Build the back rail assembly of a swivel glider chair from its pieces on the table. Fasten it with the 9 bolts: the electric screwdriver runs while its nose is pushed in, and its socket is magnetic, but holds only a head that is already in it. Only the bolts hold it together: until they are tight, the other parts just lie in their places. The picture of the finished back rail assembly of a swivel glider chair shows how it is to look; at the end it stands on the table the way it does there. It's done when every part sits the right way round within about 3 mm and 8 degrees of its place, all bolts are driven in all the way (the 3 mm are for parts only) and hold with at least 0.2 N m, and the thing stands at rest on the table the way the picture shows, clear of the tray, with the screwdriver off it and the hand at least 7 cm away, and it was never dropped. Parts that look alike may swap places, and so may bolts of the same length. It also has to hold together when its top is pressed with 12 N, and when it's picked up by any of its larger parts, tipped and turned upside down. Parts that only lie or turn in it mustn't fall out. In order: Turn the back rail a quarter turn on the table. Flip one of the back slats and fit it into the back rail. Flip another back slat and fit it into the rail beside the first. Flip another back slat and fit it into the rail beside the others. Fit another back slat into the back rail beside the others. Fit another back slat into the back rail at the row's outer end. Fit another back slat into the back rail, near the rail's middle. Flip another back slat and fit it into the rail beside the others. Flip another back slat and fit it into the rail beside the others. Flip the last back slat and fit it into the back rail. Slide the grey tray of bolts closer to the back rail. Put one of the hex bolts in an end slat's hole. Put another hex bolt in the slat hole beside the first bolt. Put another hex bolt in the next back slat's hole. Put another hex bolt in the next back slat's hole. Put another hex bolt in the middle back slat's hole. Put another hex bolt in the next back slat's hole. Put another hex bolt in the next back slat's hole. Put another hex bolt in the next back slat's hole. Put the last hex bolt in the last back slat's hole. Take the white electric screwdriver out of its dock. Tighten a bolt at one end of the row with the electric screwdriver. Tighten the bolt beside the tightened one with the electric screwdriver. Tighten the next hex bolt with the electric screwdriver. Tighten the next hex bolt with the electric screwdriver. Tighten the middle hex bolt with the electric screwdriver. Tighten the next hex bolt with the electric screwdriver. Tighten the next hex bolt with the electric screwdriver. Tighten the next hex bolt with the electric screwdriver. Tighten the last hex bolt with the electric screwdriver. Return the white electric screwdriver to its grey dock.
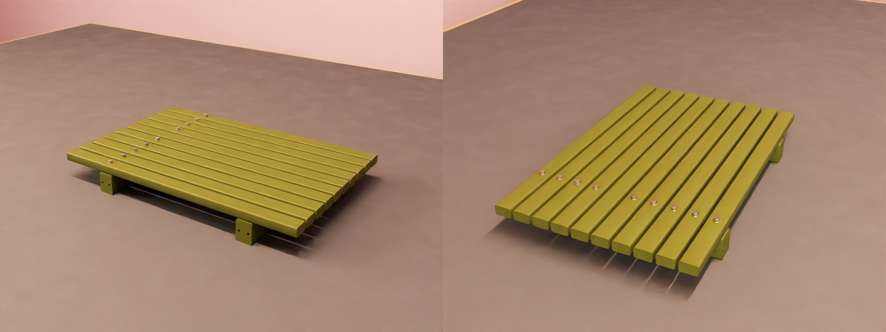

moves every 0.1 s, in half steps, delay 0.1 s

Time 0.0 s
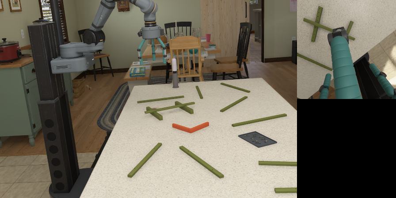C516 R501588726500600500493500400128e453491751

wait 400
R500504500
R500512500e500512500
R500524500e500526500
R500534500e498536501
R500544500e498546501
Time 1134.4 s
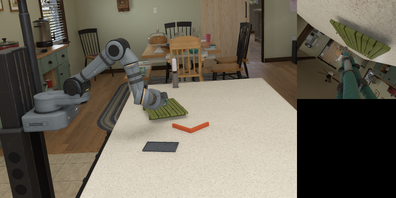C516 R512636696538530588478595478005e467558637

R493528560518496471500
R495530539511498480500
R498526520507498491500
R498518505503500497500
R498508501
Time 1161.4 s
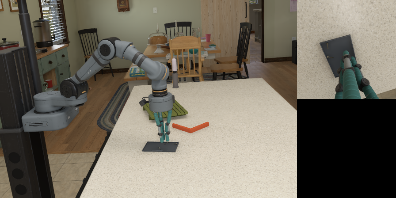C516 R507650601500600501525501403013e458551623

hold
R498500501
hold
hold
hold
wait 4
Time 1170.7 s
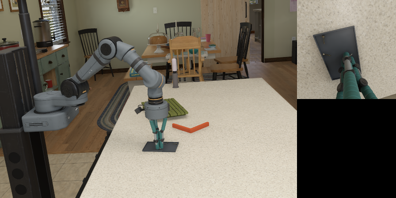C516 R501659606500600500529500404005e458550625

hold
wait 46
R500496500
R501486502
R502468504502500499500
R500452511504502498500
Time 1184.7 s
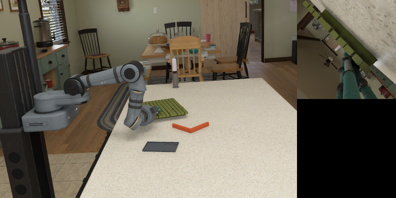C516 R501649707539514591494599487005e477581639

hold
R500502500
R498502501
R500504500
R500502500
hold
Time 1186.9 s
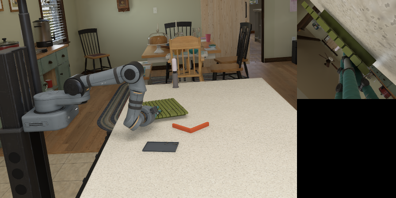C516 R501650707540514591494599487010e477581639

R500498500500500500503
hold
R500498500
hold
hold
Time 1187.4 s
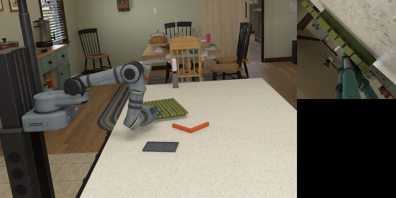C516 R501650707540514591494599487013e477581639

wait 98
R500498500500500500504
R502490499
R502482495499500503496
R501472482494500507500
R502466464488502514500
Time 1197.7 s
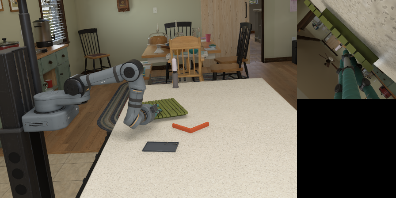C516 R501647706539516591493599486015e476575638

R504466442483504522500
R505470424478504529500
R504476413475506532500
R504480407472508536500
R505482404470510537500
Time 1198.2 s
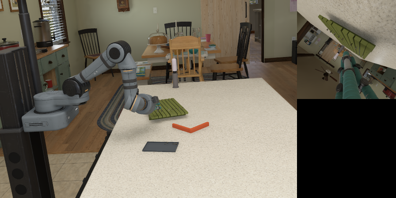C516 R502639688536542583468590469010e459549631

R505482404469512535500
R505484404468512533500
R507486404468514533500
R508496401469516530500
R508510401469518529500
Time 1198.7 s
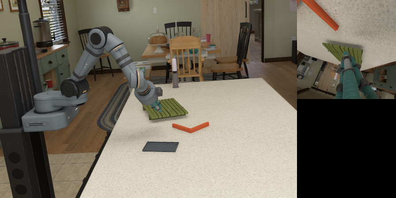C516 R504634661527574562438563453010e446538631

R506524402467518529500
R505534404466518527500
R504538407465520526500
R504538407465520526500
R505536404464522524500
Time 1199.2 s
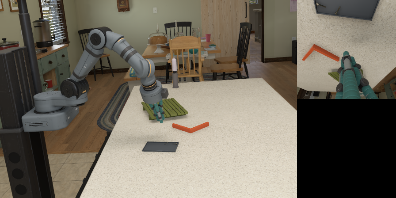C516 R505641634514593533417530452010e450541629

R504536407466522521500
R503532416468518518500
R504526429471514514500
R503520451478510509500
R501514471485506506500
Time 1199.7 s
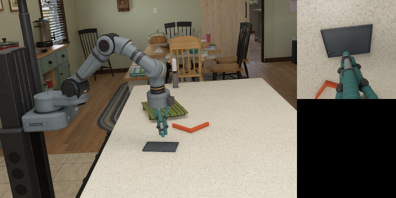C516 R506649612502600505407503463010e457548629

hold
R501502497496500502500
R500502500
hold
hold
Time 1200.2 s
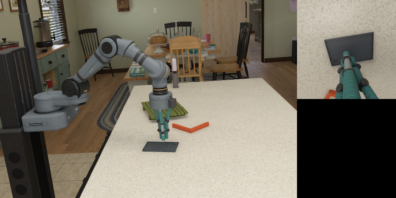C516 R507650609500600500406500465010e458549629

hold
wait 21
R502500504500498500504
R503504507500490500500
R507508517500480500500
R510512524500470500497
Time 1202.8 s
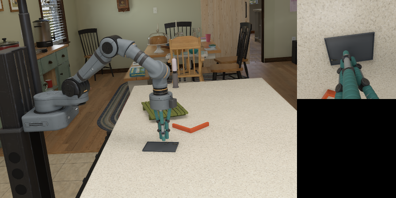C516 R507651611500600500409499458014e459549630

R513512529500462500500
R513512529500460500500
R511514526500466500500
R508516518500476500500
R505514511502486499500
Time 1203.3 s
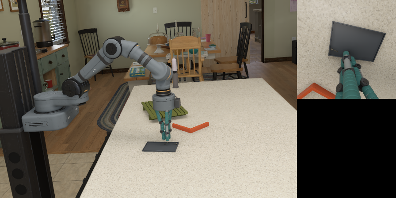C516 R510655618499600499427499431011e462551633

R502510504502494499500
R500506500
hold
hold
R500500500
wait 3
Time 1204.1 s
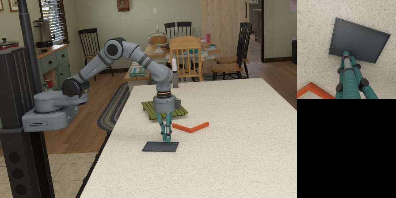C516 R510656618500600500429500429011e463552633

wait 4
R502502499
R502506499
R500508500
R500508500
R500508500
R500510500
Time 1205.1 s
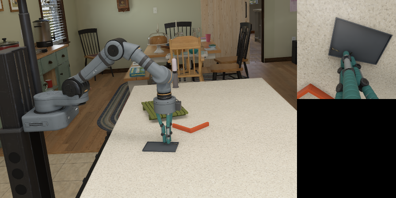C516 R511658618499600500429500429011e463553633

R500500500
hold
hold
hold
hold
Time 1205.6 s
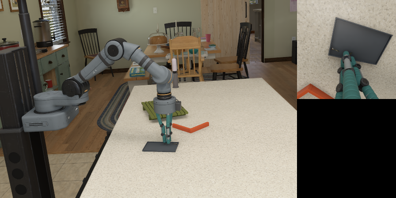C516 R511658618499600500429500429011e463553633

hold
R500500500500500500503
hold
hold
R500502500500500500495
hold
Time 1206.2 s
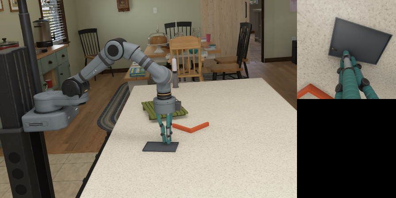C516 R511658618499600500429500429013e463553633

hold
hold
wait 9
R499500498
R500498496
R498498490
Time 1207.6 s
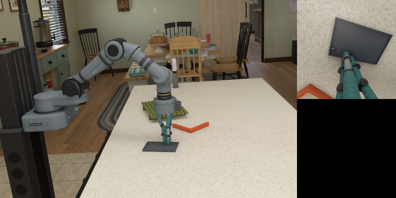C516 R510658618499600500429500429008e463553633

R496498486
R497500482
R496502480
R496502480
R496500480
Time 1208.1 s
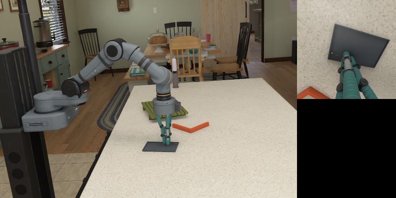C516 R510658614499600500429500429008e462553630

R497500484
R498500490
hold
hold
hold
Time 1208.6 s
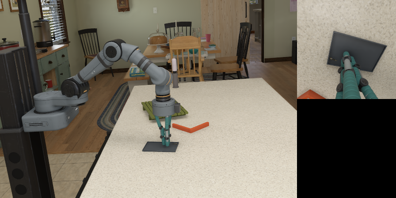C516 R509658611499600500429500429008e462554628

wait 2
R500500500500500500503
R500496500
R501490502500500500503
R500480496
R499472487
R499466477
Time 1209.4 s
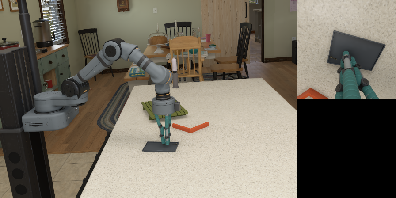C516 R509655610500600500429500429012e461552628

R500466470
R501472471
R500482478
R499490487
hold
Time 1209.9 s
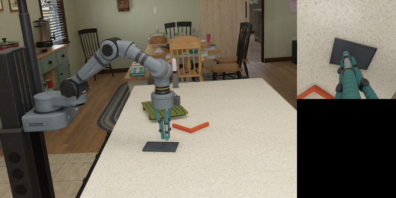C516 R509648604500600500429500430012e459551625

hold
hold
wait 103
R500500500500500500504
R499502503500504500500
R497502503500512500500
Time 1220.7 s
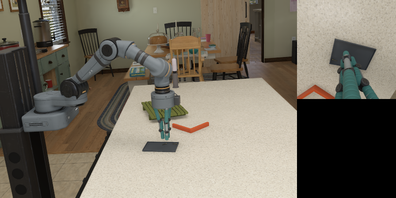C516 R509647604499600500429500430016e459551625

R494504507500522500500
R492504508500530500500
R489506509500538500500
R487506510500544500500
R488506512500542500500
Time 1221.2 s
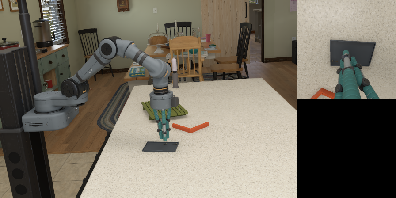C516 R507649606500600500413500452016e458549627

R489506509498536501500
R491506508498526501500
R495504504500516500500
R497500503500508500500
hold
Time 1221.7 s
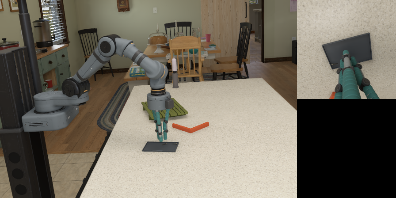C516 R504650608500600500403500476016e457548629

R500500500
hold
hold
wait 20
R501502502500500500505
R505506507500498500500
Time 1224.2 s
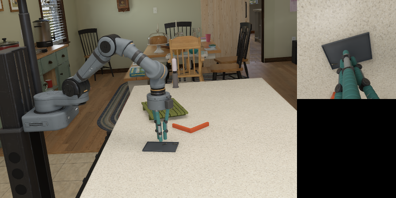C516 R504650608500600500403500476017e457548629

R511512515500494500500
R515516524500490500497
R515520526500488500500
R514522522500490500500
R509518516
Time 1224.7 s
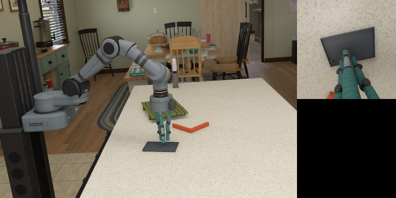C516 R508655613499600500405499468019e461551632

R503514507500498500500
R501508502
hold
hold
hold
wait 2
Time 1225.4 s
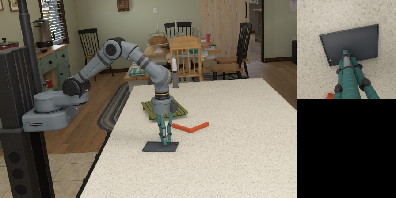C516 R508657614499600500405499467019e462552632

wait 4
R498502501
R497502499
R497504499
R499506498
R500508500
R500508500
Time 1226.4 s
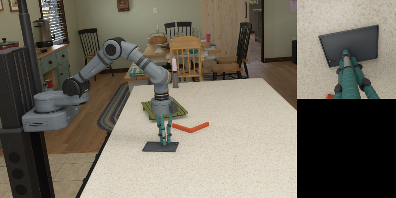C516 R508658614499600500405499467019e462552632

R498508501
R500508500
R500500500
hold
hold
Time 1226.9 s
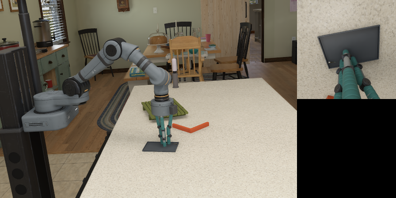C516 R508659614499600500405499468019e462552632

hold
hold
hold
R500500500500500500496
hold
R500502500
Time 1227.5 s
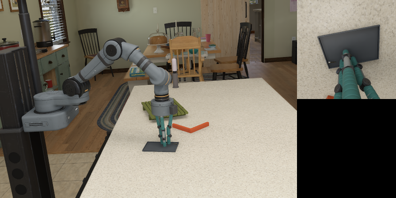C516 R508659614499600500405499467014e462552632

R500504500
R500506500500500500486
hold
hold
hold
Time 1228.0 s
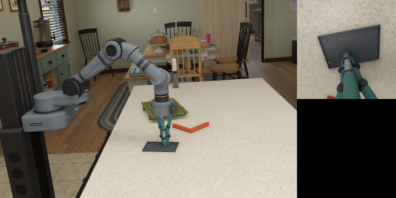C516 R508659614500600500405500467006e462553632

hold
hold
hold
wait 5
R499504498500500500514
R499504498500500500505
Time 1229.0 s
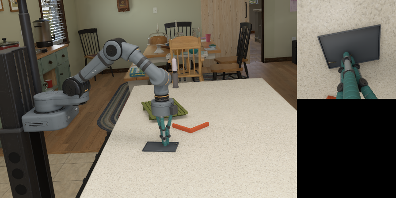C516 R508659614500600500405500467005e462553632

R497504499
hold
hold
hold
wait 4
R497504499500500500489
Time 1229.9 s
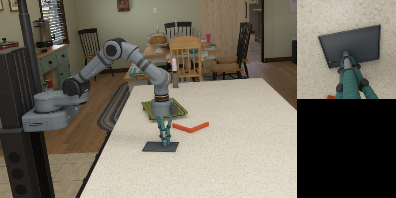C516 R508659614500600500405500467010e462553632

hold
hold
hold
hold
hold
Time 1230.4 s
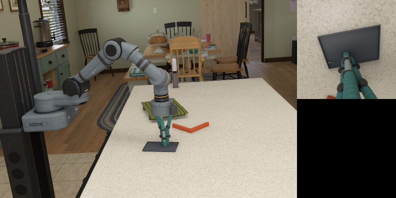C516 R508659614500600500405500467005e462552632

hold
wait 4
R500504500500500500514
R500504500500500500505
R500504500
hold
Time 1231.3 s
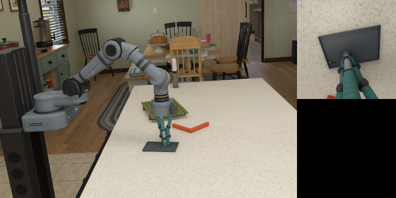C516 R508659614500600500405500467010e462552631

hold
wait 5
R498504501499500503489
hold
R498504501500500500500
hold
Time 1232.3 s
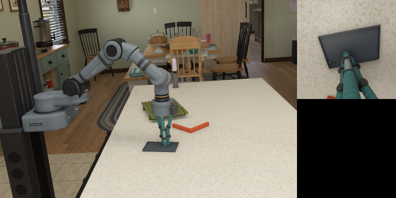C516 R508659614499600500405499467006e462553632

hold
hold
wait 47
R500500500
R500490500
R501476502
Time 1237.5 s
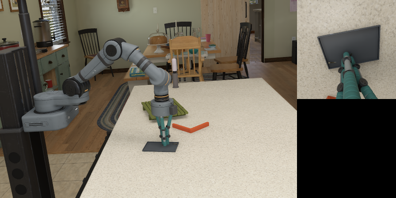C516 R508659614500600500405499467005e462552632

R497460508504498498500
R493450518507494497500
R485450537515490494500
R480456556524486490500
R474472576532480484500
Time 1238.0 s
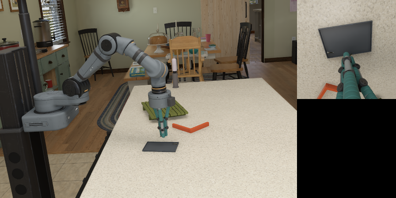C516 R506647620504600508408506462005e454543633

R468484594537476480500
R467490601540476476500
R468492605539476475500
R470492602538476473500
R474490602538476471500
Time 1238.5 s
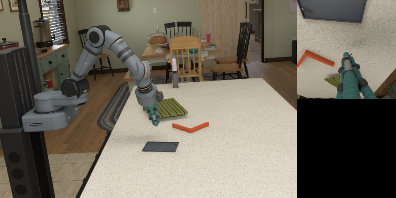C516 R497643646519589541422539451005e444536632

R482490601539478468500
R492490599538480466500
R505488598536482463500
R514486600537482460500
R519488601537484458500
